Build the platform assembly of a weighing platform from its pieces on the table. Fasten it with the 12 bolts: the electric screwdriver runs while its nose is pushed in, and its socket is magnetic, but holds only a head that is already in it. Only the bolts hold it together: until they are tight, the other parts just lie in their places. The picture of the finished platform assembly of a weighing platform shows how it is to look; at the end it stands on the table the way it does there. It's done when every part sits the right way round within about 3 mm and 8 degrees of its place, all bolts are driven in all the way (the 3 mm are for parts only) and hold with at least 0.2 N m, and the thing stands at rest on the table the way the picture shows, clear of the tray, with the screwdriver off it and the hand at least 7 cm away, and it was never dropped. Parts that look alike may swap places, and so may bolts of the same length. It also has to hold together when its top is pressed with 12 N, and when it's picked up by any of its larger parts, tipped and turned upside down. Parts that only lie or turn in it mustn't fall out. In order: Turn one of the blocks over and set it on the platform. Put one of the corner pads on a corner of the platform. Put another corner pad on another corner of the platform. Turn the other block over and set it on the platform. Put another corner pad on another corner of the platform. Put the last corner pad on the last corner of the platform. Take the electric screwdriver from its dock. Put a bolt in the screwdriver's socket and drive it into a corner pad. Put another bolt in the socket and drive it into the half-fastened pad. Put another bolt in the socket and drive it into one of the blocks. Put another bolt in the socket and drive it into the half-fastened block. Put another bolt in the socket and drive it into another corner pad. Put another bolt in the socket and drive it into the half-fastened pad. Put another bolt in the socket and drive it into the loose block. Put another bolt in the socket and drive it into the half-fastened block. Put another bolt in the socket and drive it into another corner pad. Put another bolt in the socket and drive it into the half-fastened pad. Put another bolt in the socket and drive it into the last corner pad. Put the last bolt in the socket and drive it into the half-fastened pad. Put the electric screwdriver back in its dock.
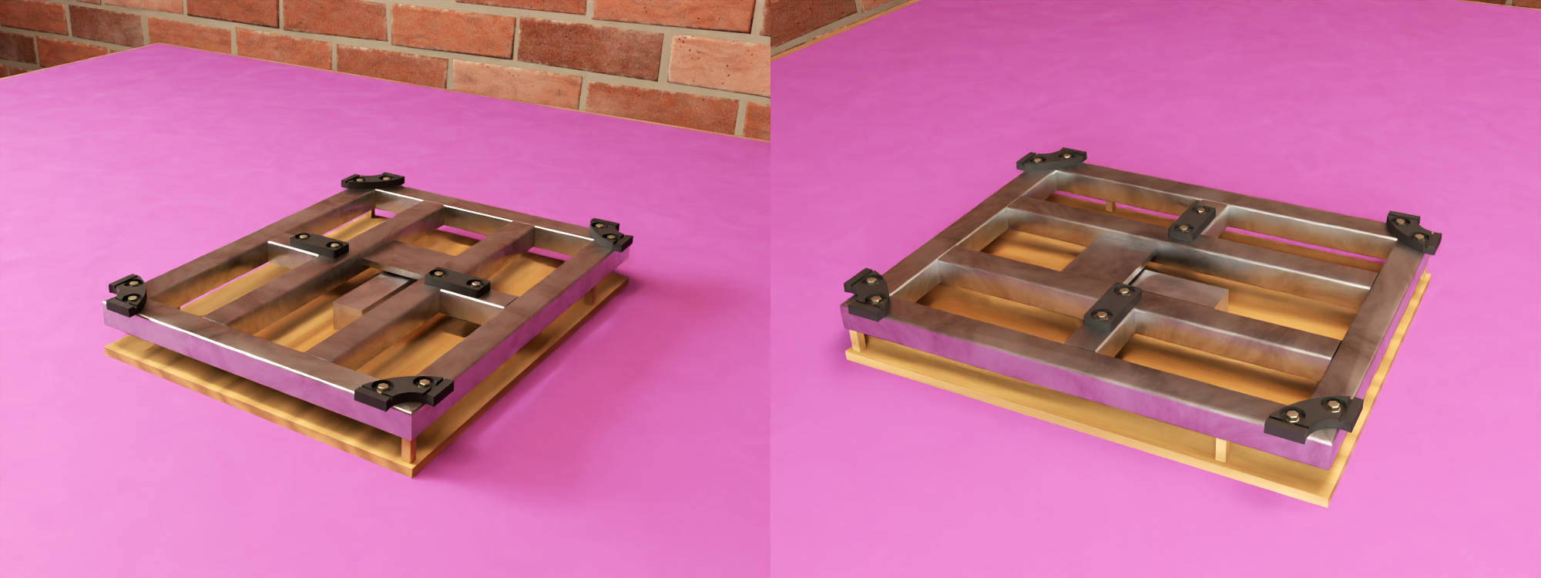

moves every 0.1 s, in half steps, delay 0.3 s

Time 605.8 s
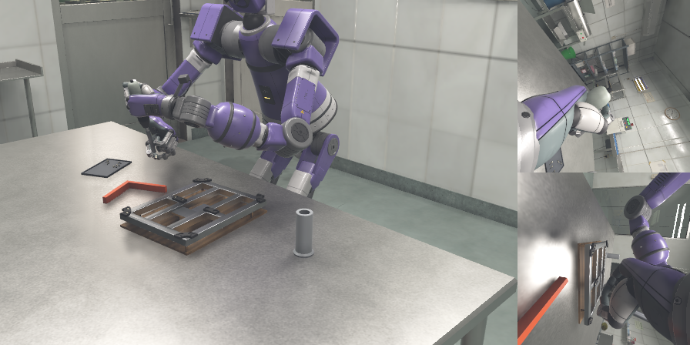C521 R430633631474555421594497467000t518539606i519552608m506543571r490541563e415620747 L416581632453475584588478543000t535436603i520462567m505463566r490466561e525617628

R498496500
R498496498500504502500
R500496498500506502500
R502498500500508502500
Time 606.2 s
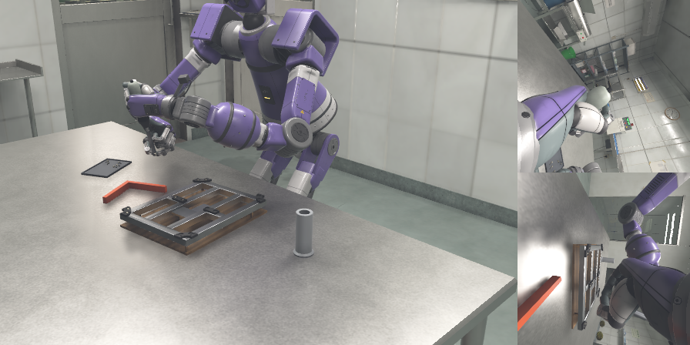C521 R429630630482554418596493474000t518539606i519552608m506543571r490541563e414618746 L416581632453475584588478543000t535436603i520462567m505462566r490466561e525617628

R502498500502512504500
R502500500502512504500
R502500500502512504500
R502500500502510504500
